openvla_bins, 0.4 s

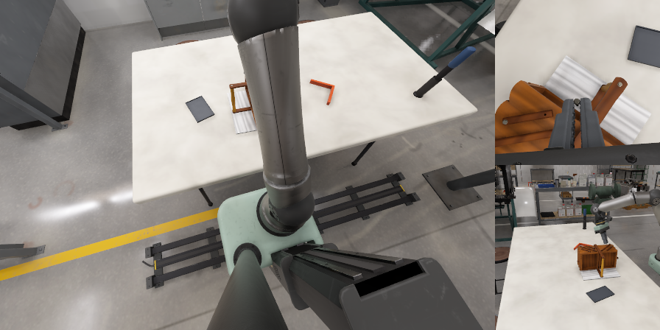R 3 -349 614, -26 66 71, -79 -57 24, 6. Base. Camera 662, 0 -40 -91

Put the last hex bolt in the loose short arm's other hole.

169 137 144 89 96 124 0 128 128 128
